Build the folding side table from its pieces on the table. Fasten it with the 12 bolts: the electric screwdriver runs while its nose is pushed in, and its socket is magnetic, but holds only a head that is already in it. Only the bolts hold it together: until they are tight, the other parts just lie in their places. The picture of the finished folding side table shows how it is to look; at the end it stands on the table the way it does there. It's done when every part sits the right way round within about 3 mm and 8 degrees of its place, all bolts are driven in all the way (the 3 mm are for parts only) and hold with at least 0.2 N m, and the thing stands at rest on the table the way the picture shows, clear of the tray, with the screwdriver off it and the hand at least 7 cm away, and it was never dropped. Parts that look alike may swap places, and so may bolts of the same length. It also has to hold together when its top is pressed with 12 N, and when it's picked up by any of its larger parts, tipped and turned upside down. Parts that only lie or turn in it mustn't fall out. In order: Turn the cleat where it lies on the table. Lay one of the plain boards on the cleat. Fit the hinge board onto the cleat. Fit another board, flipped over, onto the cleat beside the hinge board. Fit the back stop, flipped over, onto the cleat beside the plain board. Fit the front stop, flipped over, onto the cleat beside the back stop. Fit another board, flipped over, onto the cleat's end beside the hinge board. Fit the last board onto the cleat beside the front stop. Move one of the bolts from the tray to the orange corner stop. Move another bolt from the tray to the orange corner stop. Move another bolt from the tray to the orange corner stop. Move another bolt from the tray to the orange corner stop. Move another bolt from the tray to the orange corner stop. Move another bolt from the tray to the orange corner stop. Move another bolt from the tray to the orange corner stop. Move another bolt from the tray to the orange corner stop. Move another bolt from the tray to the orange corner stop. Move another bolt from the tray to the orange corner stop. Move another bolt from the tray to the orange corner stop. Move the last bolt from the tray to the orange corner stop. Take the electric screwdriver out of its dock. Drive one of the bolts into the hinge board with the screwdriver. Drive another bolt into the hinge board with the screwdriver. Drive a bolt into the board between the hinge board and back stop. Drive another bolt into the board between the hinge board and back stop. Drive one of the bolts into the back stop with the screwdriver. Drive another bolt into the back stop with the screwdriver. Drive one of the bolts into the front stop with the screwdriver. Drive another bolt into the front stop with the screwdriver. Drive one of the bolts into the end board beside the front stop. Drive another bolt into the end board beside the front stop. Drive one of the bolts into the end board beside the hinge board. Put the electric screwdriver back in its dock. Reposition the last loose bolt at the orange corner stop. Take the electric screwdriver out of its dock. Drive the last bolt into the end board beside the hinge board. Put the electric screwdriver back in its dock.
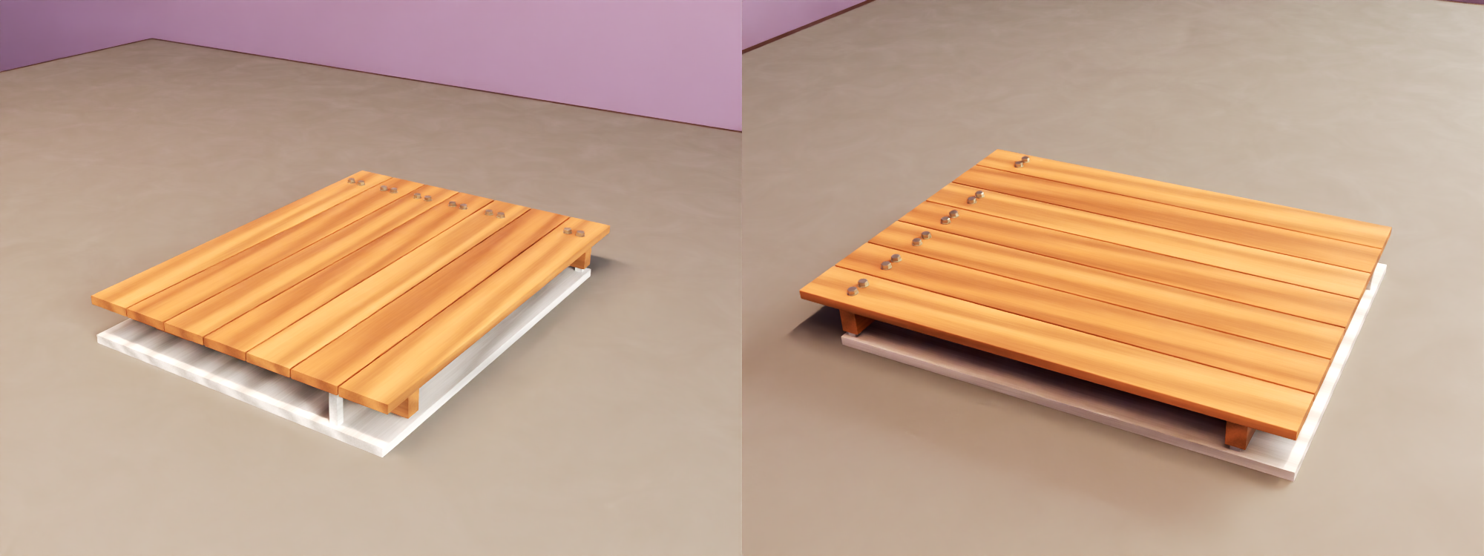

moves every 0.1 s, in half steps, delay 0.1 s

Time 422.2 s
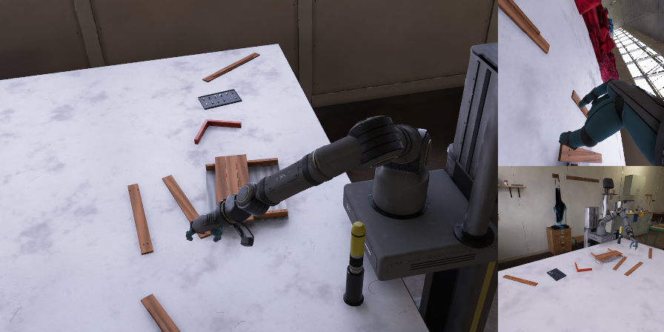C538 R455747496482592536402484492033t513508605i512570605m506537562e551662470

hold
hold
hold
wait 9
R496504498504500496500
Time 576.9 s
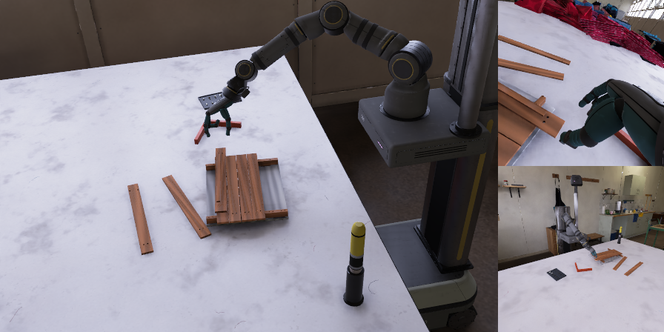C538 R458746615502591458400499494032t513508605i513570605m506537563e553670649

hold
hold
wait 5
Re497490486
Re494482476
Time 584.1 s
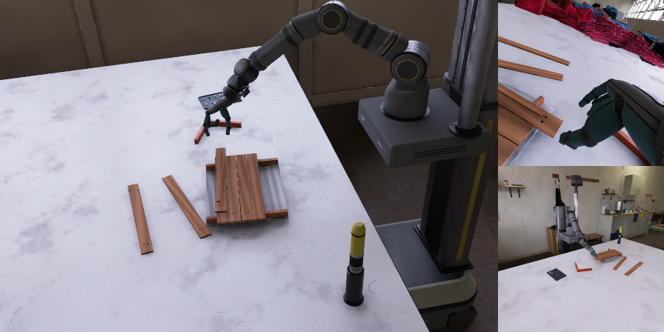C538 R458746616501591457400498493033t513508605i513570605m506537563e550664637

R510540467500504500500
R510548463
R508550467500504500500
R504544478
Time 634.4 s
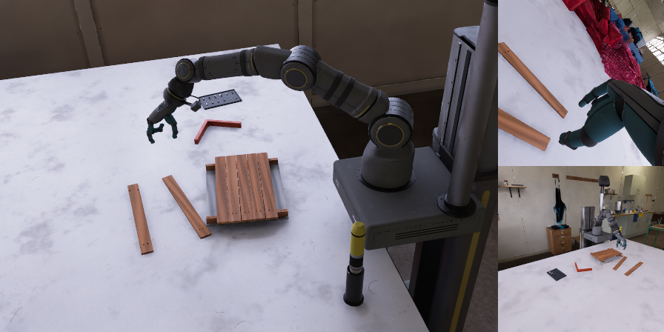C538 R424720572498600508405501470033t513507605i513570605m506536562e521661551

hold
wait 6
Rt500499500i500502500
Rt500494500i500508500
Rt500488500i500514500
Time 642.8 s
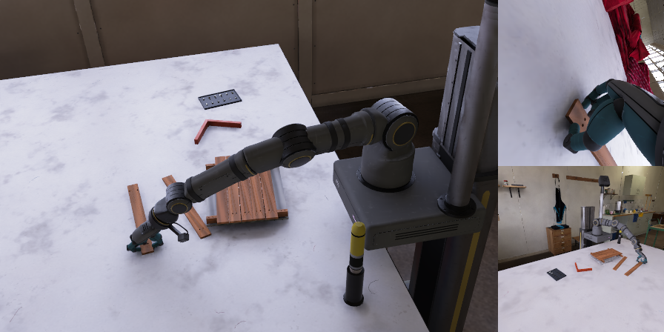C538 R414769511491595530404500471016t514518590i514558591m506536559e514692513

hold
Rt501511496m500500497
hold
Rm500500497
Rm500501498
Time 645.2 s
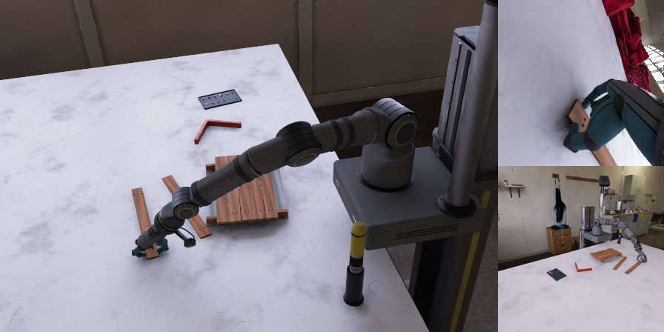C538 R419768505490595530404499471017t514519591i514559592m506538553e517687507

R558500434
R560500434
R560502434
R560502436i502487495
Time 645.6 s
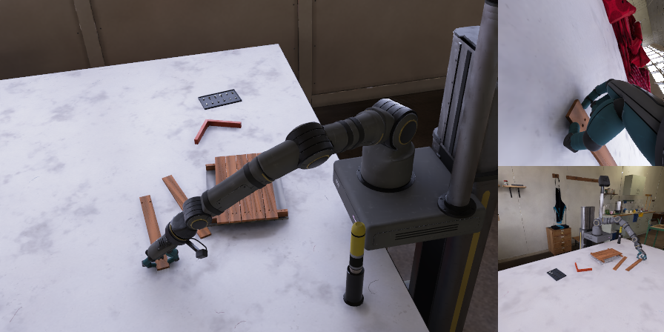C538 R427768494490595530404500471017t514519591i514559592m506538553e522682499

R554502442
R547502451
R534504466
R523504478
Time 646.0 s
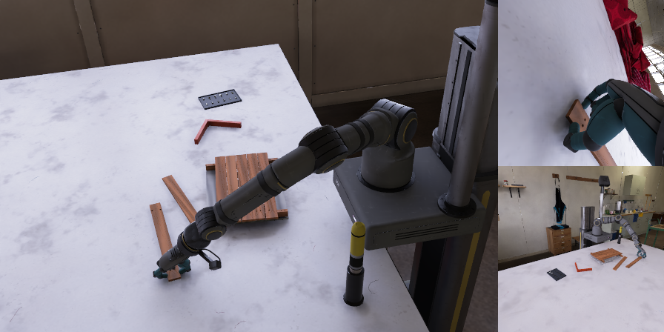C538 R436768484490595530404500471017t514519591i514559592m506538553e530680490

hold
hold
hold
hold
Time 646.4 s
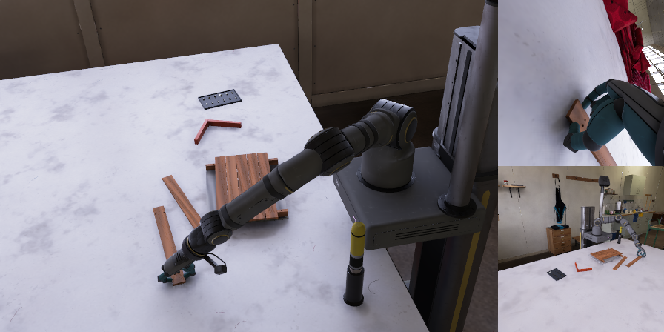C538 R438768482491595530404500471017t514519591i514559592m506538553e531680489

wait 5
Rt501506498i501492497
Rt500501500i500499500
Rt500499500i500501500
Rt500498500i500502500
Rt500497500i500502500
Rt500497500i500503500
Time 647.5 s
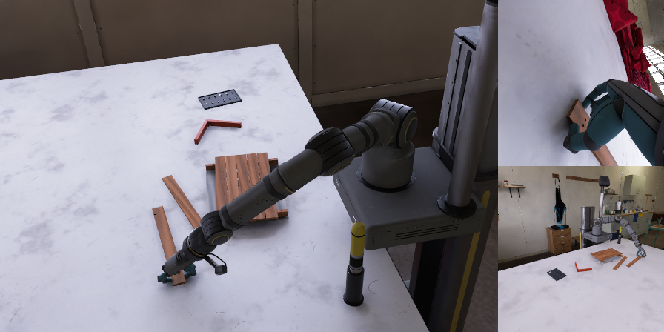C538 R438768482491595530404500471019t513517591i514560591m506538553e532680489

Rt500492500i499510500m500499503
Rt499491500i498511500m500500505
R500502502t499491500i499510500m500500505
Ri499506500m500500505
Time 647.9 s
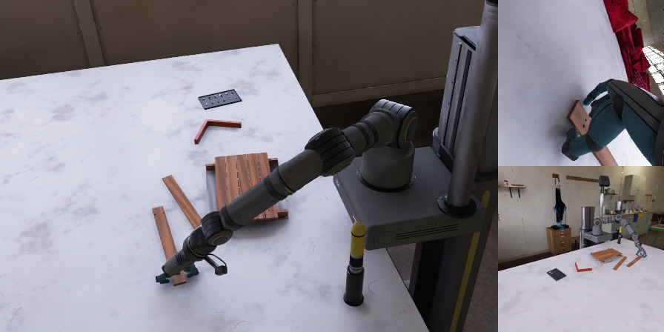C538 R438768482491595530404500471032t512509591i513570591m506537557e532680489

Ri500501500m500500504
Ri500497500m500500504
hold
Rt501499499
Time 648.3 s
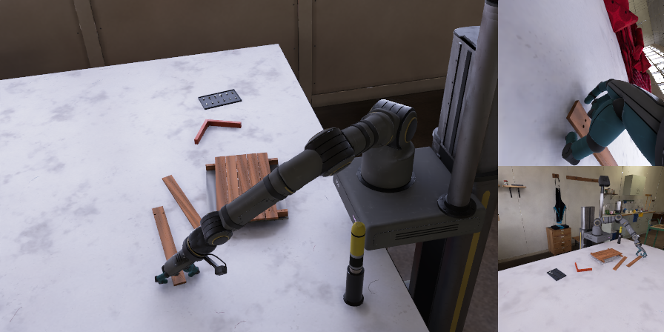C538 R438768482491595530404500471034t511507591i513571591m506537562e532680489

hold
Rt502500499i500499500
hold
Rt502500499
Rt502500499
Rt502501499
hold
R498496502
R498488504
R495472508498500496500
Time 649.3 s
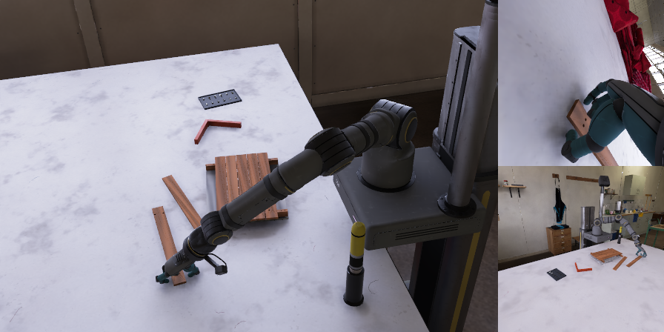C538 R439768482491595530404500471031t513509591i513569591m506537562e532680489

R491458521495502490500t500501499
R481448545489504479500t499501500
R473448568480506467500
R464456593469506462500
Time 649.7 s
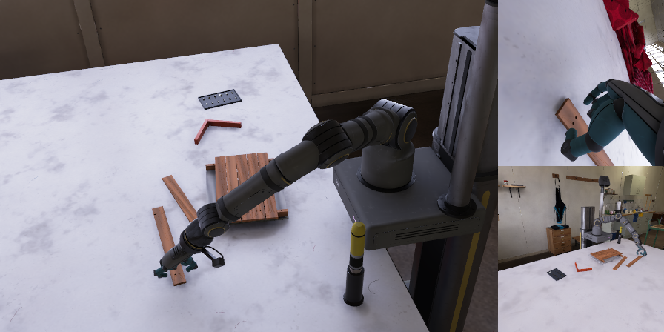C538 R437763486497596527404505472030t513510591i513569591m506537562e527674496

R461466607461504463500
R460478617452502473500
R462484621447500484500
R464484621444502500500
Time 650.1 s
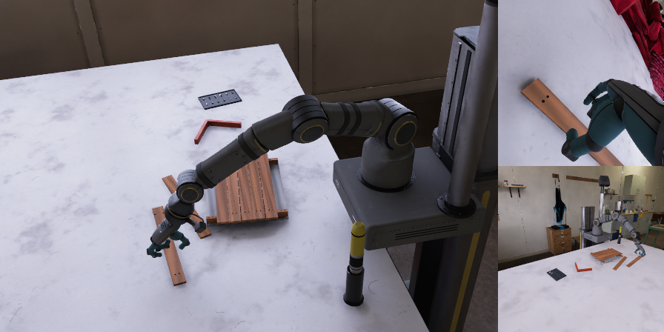C538 R432758500516598508406517472030t513510591i513569591m506537562e517671518

R468480612445502510500
R472478594455504517500
R481480571467502516500
R489486543481502511500
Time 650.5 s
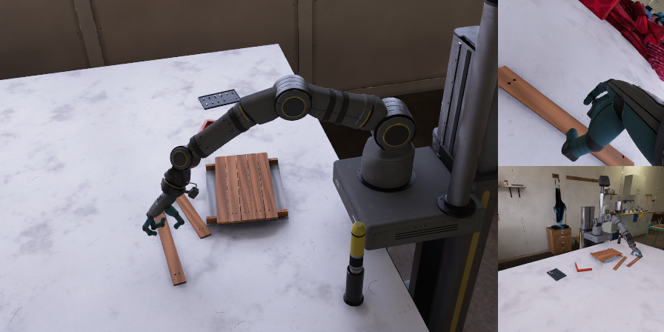C538 R428756515513598483405507470030t513510591i513569591m506537562e514670535

hold
hold
hold
hold
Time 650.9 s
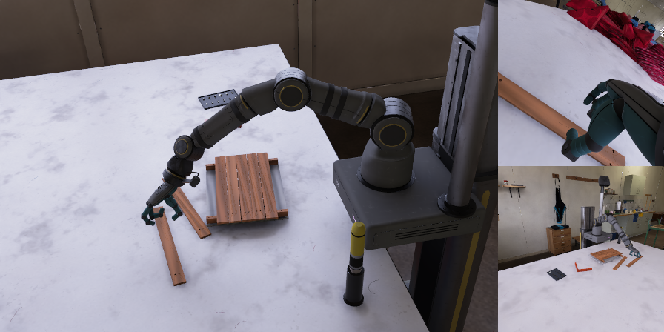C538 R426754520508597475405500470030t513510591i513569591m506537562e514670543

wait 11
R502508496
R503520490500498502500
R506540478
R508558469500496500500
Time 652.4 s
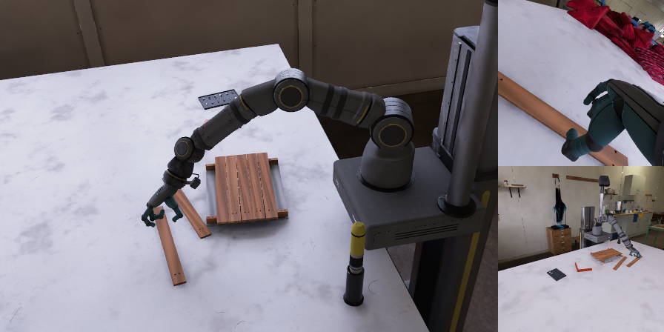C538 R427757518508597475405500469030t513510591i513569591m506537562e514672543

R508564469
R504560478500498500500
R503548488
R504534496
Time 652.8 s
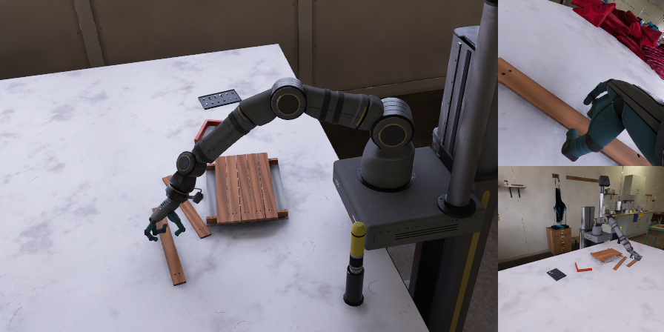C538 R428766514508597475405500468030t513510591i513569591m506537562e512677542

R502520498
hold
hold
hold
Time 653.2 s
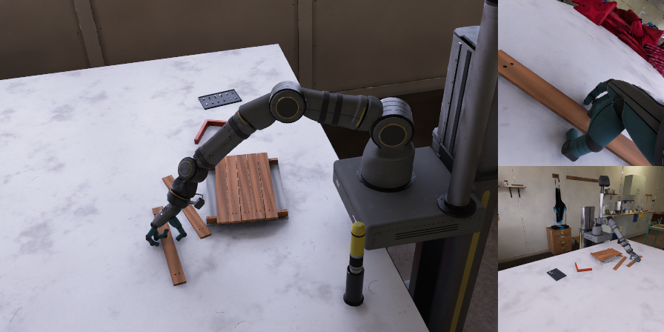C538 R428768514508597475405500468030t513510591i513569591m506537562e512679543

hold
hold
Rt500499500
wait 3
R502502500
hold
hold
Rt500503500i500497500
Rt501509500i501491501
Rt501512500i501488501
Rt501511500i501488500
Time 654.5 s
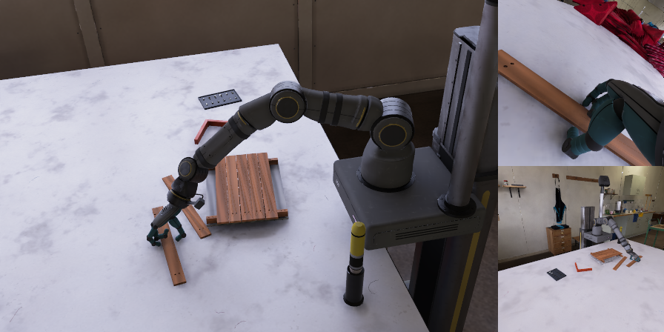C538 R428768514508597475405500468022t513515591i513563592m506537562e512679543

Rt501507500i500500499
Rt500497499i501497498
Rt500501498i502492496m500500497
Rt500505497i502487495
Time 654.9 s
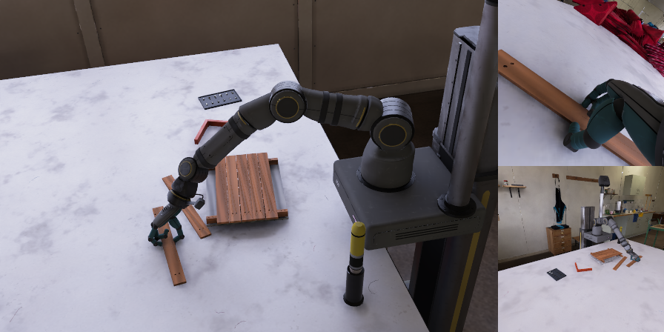C538 R428769514508597475405500468017t514518591i514560591m506537562e512679543

Rt500508498i501490497
R500502502t501512497i502488496m500500497
hold
Rm500500497
